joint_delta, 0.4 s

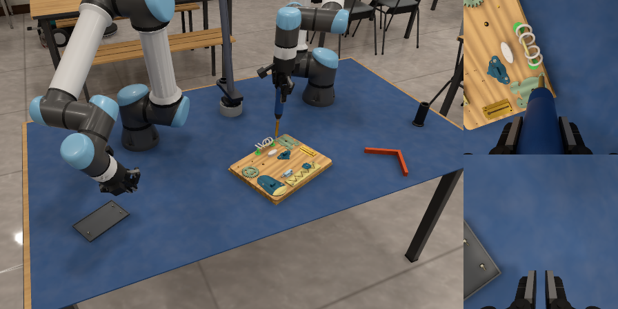R joints -38 9 112 91 84 -35, 447 -524 121, -33 38 -86, 14 93 35, 8. L joints 38 -9 116 106 90 126, 300 65 232, -1 0 -100, -100 4 1, 32. Camera 1337 -579 925, -71 31 -63, 40 92 1

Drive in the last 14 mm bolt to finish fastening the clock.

R466481543646512351501 L500499499499500500468
